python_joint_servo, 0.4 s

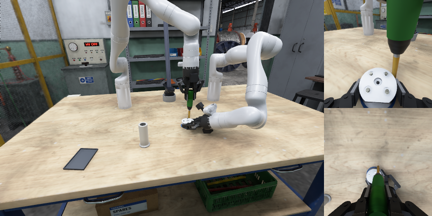R joints 21 38 -43 93 28 59 108, 379 32 162, 0 4 -100, 0 100 4, 29. L joints 4 76 -20 69 -28 83 143, 404 25 18, -74 -53 -42, -58 81 0, 65. Camera 1072 -216 415, -91 13 -40, 16 99 -2
right.servo_j([0.363, 0.664, -0.756, 1.616, 0.487, 1.031, 1.888])
right.gripper.move(0.029)
left.servo_j([0.070, 1.332, -0.351, 1.211, -0.482, 1.445, 2.494])
left.gripper.move(0.065)

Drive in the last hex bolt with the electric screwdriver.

right.servo_j([0.389, 0.677, -0.735, 1.615, 0.504, 1.049, 1.868])
right.gripper.move(0.000)
left.servo_j([0.069, 1.332, -0.349, 1.211, -0.482, 1.444, 2.493])
left.gripper.move(0.060)
